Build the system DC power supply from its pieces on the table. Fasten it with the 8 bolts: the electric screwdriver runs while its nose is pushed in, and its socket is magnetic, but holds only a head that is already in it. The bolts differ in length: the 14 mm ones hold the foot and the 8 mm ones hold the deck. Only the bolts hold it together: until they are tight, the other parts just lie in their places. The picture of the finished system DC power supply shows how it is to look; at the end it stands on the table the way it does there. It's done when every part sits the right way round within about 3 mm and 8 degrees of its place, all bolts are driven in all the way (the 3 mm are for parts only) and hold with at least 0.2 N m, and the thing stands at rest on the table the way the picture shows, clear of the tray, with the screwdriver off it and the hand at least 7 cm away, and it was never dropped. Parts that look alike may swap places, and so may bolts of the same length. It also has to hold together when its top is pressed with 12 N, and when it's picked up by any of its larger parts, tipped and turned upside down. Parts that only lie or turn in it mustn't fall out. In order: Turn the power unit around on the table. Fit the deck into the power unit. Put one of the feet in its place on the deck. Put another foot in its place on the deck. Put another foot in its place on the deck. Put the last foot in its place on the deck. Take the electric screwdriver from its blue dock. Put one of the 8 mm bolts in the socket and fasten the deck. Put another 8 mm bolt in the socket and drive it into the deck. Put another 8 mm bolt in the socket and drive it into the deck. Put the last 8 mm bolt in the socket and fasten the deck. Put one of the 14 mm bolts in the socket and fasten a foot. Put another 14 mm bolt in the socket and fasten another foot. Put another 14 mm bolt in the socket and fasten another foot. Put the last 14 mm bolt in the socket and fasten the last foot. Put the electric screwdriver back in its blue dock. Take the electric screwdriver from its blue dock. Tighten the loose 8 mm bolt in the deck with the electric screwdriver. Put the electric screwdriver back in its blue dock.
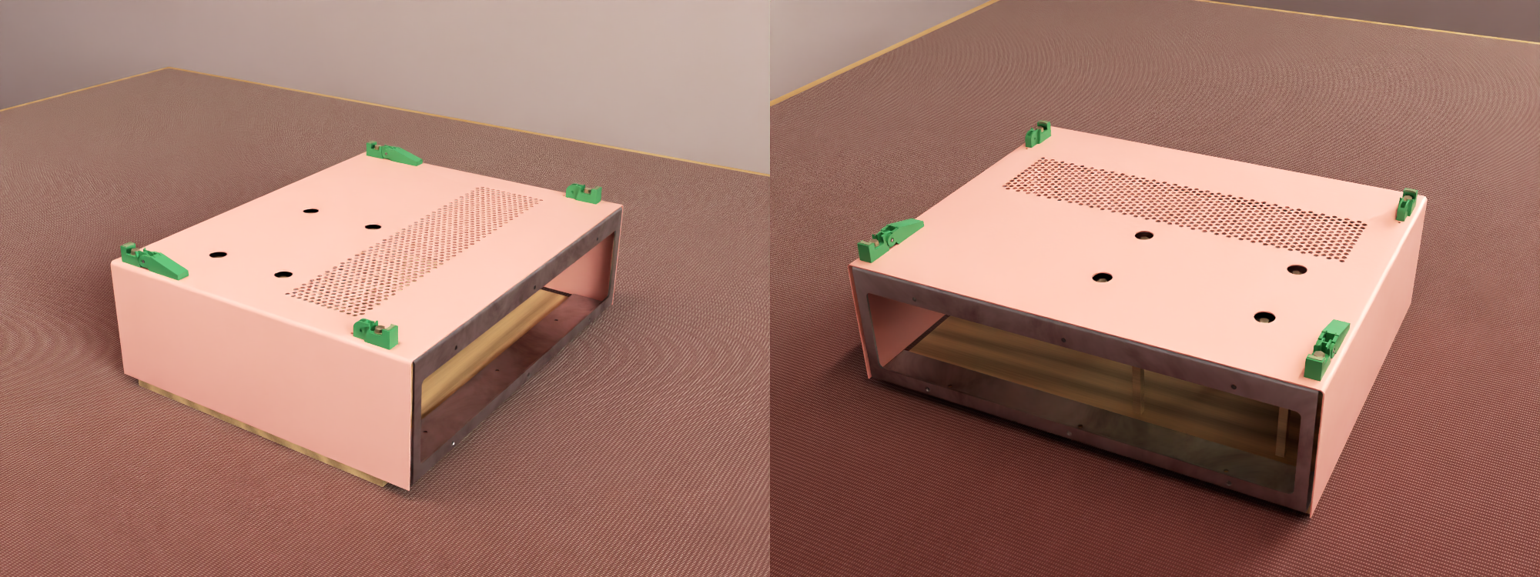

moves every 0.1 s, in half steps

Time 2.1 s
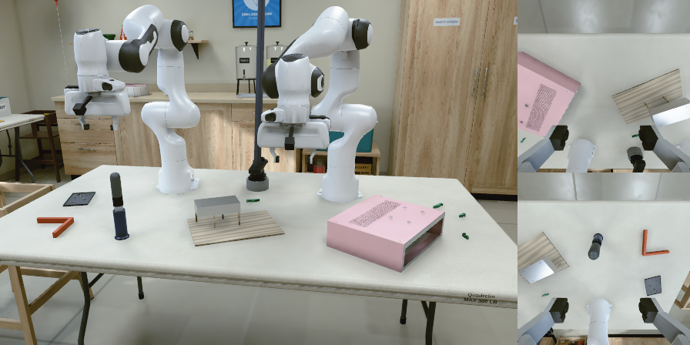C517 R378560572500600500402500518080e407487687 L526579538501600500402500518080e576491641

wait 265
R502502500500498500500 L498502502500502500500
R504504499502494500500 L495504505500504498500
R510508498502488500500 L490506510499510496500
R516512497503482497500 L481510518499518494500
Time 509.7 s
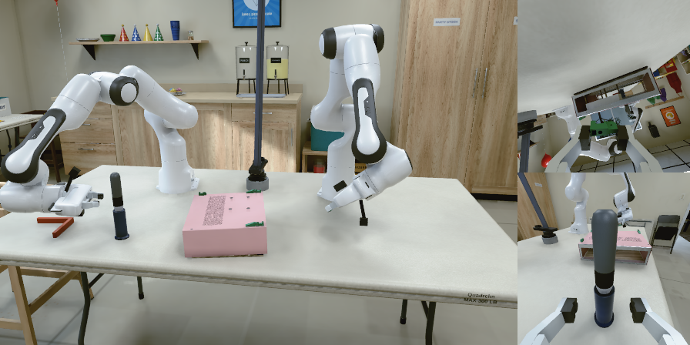C517 R373618571598509516516500401059e370534632 L554626565418556510470473409027e582497624

L397484489518492525500
L397480487518492527500
L398478483520494528500
L399478479522494528500e469524470
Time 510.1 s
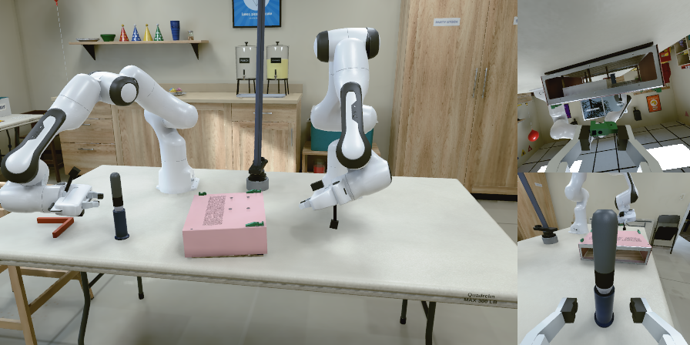C517 R373618571598509516516500401059e370534632 L535622563409541512478480404027e577500619

L407478475522494528500
L414476469523496530500
L422480462520496528500
L427484454517496523500
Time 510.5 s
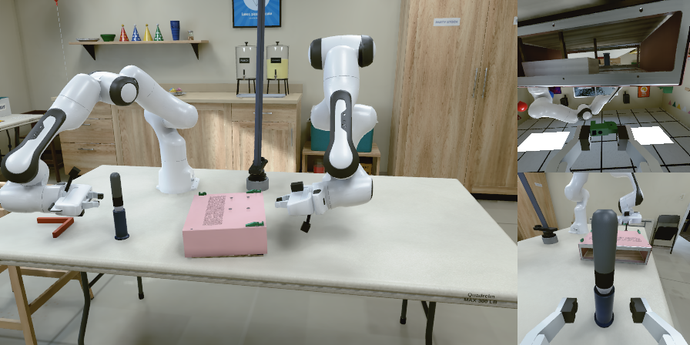C517 R373618571598509516516500401059e370534632 L513617556403517515484495401027e571507612

L441498462512498516500
L458516478506498509500
L474526491
L481526496
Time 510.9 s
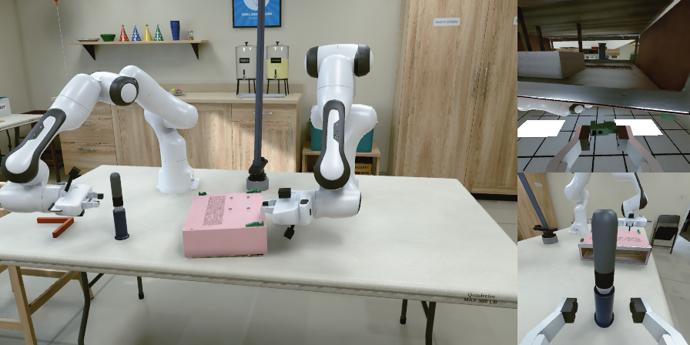C517 R373618571598509516516500401059e370534632 L503618551402509516484500401027e568513606

L487518499
hold
hold
hold
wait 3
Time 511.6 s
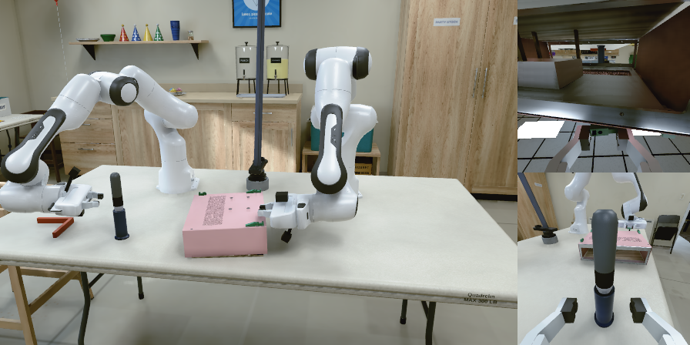C517 R373618571598509516516500401059e370534632 L501621551401509515485500401027e567514605

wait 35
L500504500
L500510500
L500514500
L500512500
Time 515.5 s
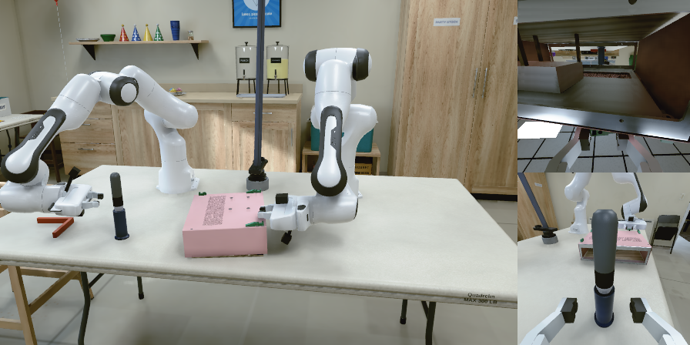C517 R373618571598509516516500401059e370534632 L501622551402509515485500401027e567516604

L500508500
L498506500
L498506500
L500504500500500500516
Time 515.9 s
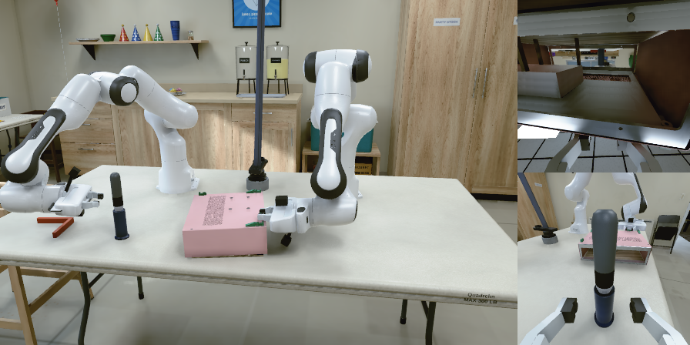C517 R373618571598509516516500401059e370534632 L501624551401509515485500401027e567517603

hold
hold
L500500500
hold
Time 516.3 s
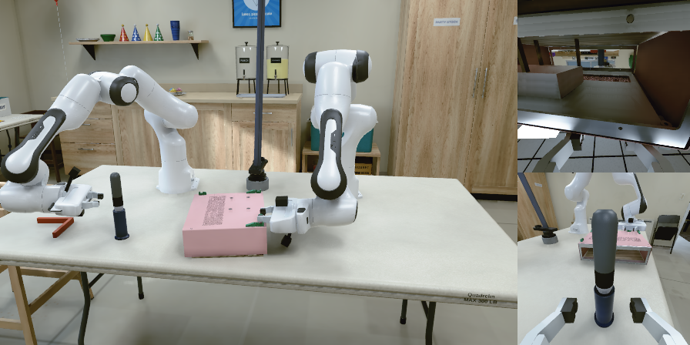C517 R373618571598509516516500401059e370534632 L501624551401509515485500401043e567517603

L500490500
L500478500
L500468500499500494500
L500468502499500484500
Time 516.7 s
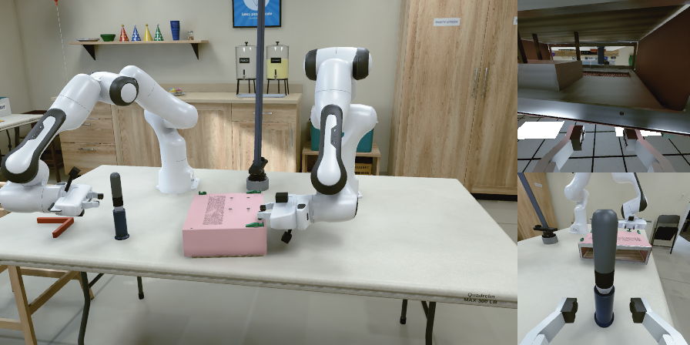C517 R373618571598509516516500401059e370534632 L501621551402510515485500401043e567514606

L498478500495500475500
L498496500493500469500
L496504501494502464500
L496504501494502462500
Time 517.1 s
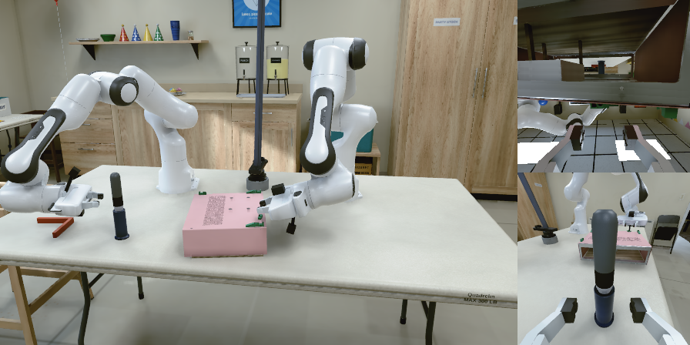C517 R373618571598509516516500401059e370534632 L501618551405528514485500401043e566507614

L498502500492500463500
L498504500492500463500
L498504500494500462500
L498504500494500462500
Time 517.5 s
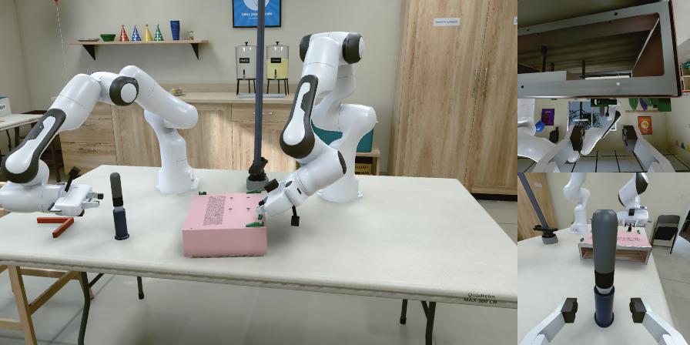C517 R373618571598509516516500401059e370534632 L501619551416553513484499401043e564502621

L498504500492502463500
L498504500492502463500
L498504500494500462500
L498504500494500462500
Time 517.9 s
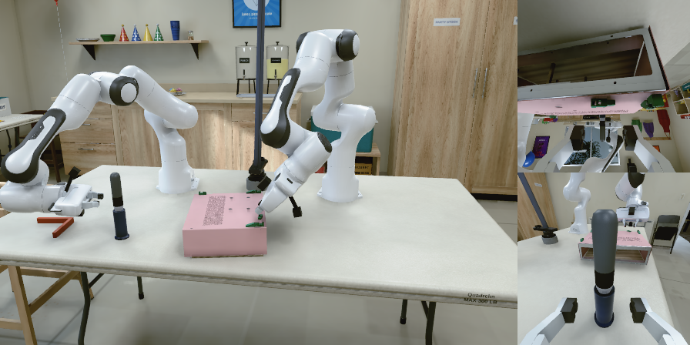C517 R373618571598509516516500401059e370534632 L501620551436576510483499401043e561500626

L498504500492502463500
L498502500492502463500
L500502500494500462500
L498502500494500462500
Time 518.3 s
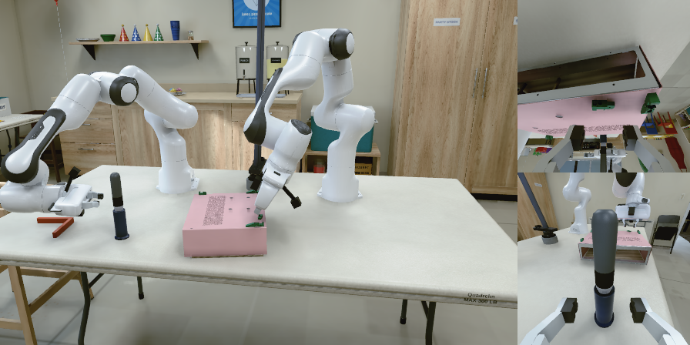C517 R373618571598509516516500401059e370534632 L501620551459591507482499402043e558500629

L500502500492502463500
L500504502492502463500
L500504500494502464500
L500502500494502464500
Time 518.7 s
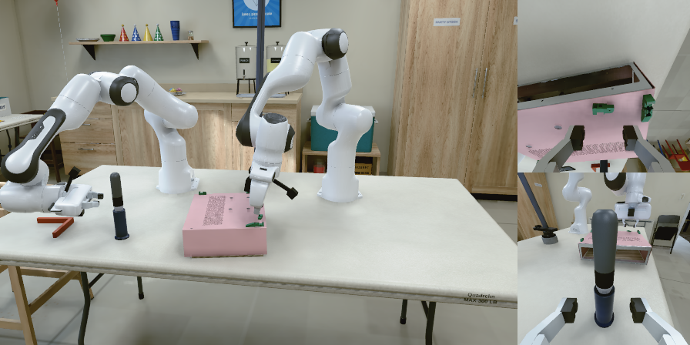C517 R373618571598509516516500401059e370534632 L501621551482598503482499402043e554501632

L502500500493502467500e468510515
L500502500494502471500
L500502500498500480500
L500502502499500488500
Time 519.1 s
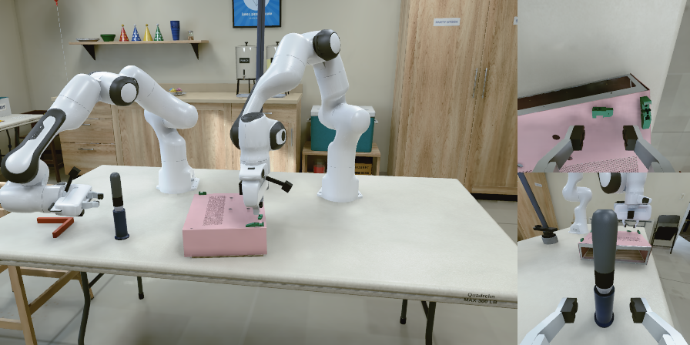C517 R373618571598509516516500401059e370534632 L501621551506600499481500402043e548502635

L500500500499500494500
hold
hold
hold
hold
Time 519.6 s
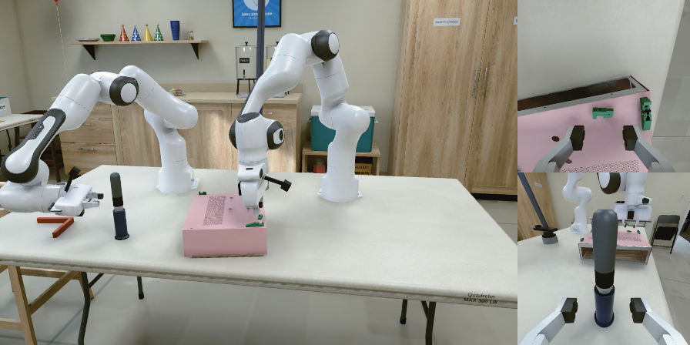C517 R373618571598509516516500401059e370534632 L501621551509600498481500402043e547503635

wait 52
L500502500500502500500
L498510500
L498518502500504500500
L498524502
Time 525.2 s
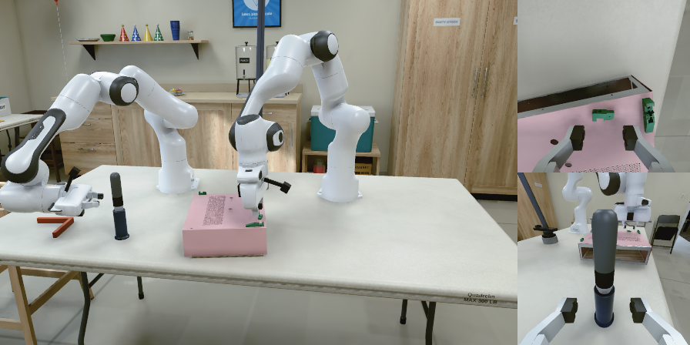C517 R373618571598509516516500401059e370534632 L501623551509600498479500402043e546504634

L498520500
L498516500
L500510500
L500506500
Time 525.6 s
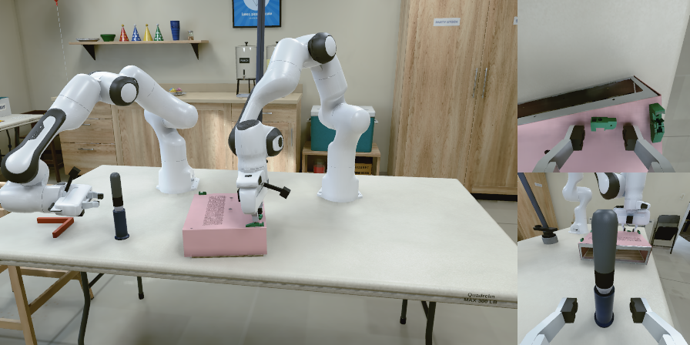C517 R373618571598509516516500401059e370534632 L501627551509600498478500402043e545505633

L500502500
hold
L500500500500500500460
L500500500500500500460
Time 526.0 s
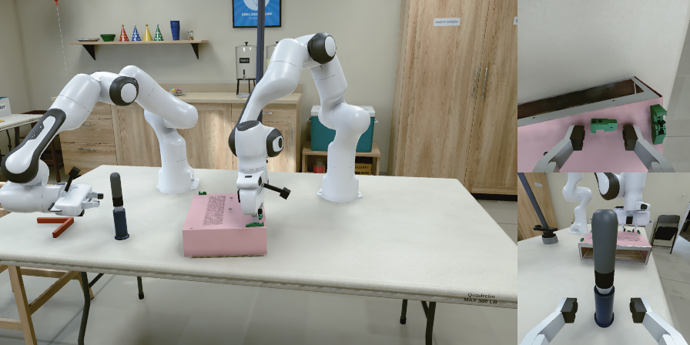C517 R373618571598509516516500401059e370534632 L501627551509600498478500402042e544505633

L500500500500500500460
L500500500500500500472
hold
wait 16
L500496500
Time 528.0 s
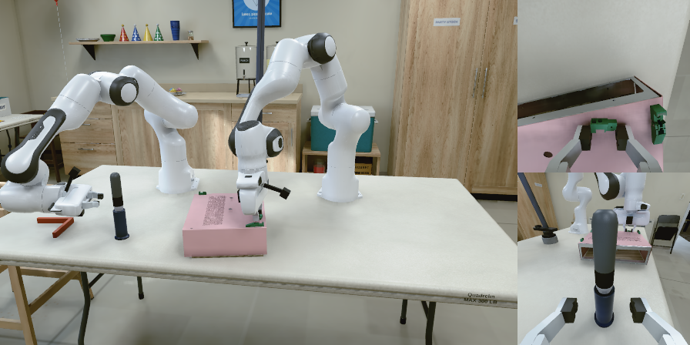C517 R373618571598509516516500401059e370534632 L501627551509600498478500402026e544505633

L500486500
L500476500500500502500
L500466500502500510500
L502468500504500520500
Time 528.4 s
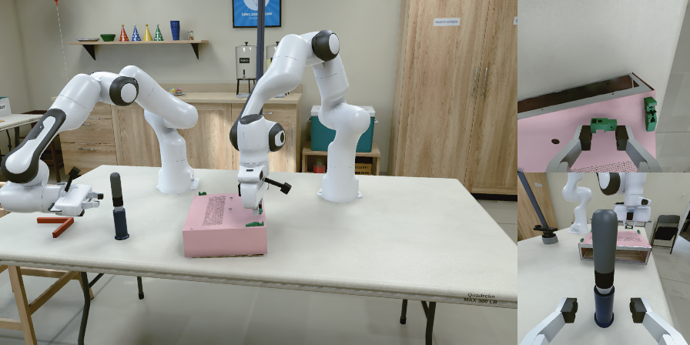C517 R373618571598509516516500401059e370534632 L501621551504600499478500402026e547503634

L502476498504498530500
L502488500505498534500
L504492499506498536500
L506492499508498535500
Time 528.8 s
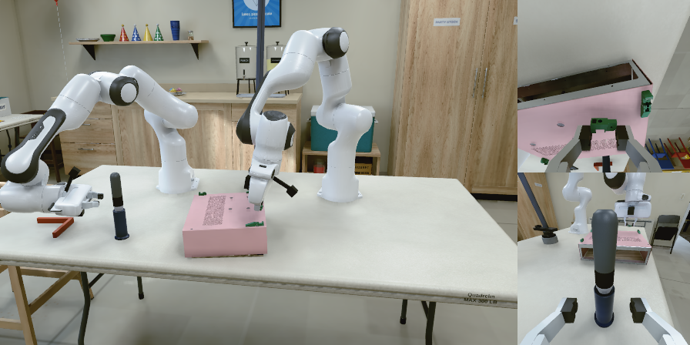C517 R373618571598509516516500401059e370534632 L501619551482598502479498402026e555500633

L504492499508498537500
L504492501508498535500
L504494499506498536500
L503494497506498536500
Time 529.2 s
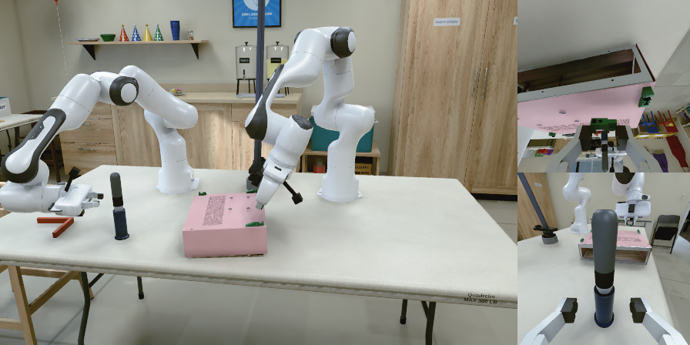C517 R373618571598509516516500401059e370534632 L502617551454588506481497402026e560498631

L504496499508498535500
L504496499508500537500
L503496497508500537500
L503496497508498535500
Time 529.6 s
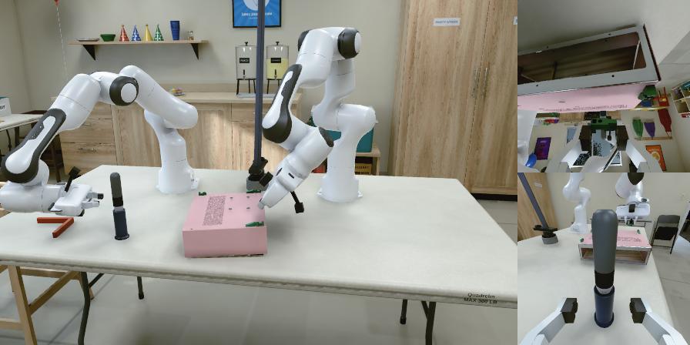C517 R373618571598509516516500401059e370534632 L502616551434575510482497402026e563499628

L504496499508498535500
L506498499508500537500
L506500499510500537500
L506498499510500537500
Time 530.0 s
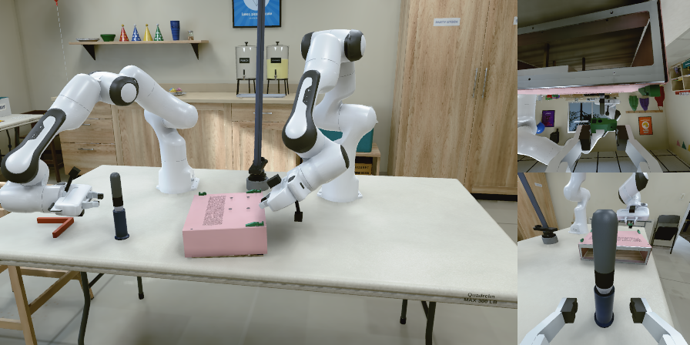C517 R373618571598509516516500401059e370534632 L503615550415551513484498401026e566501622

L506498499508500535500
L506500499508500535500
L506502501508500537500
L506504501508500537500
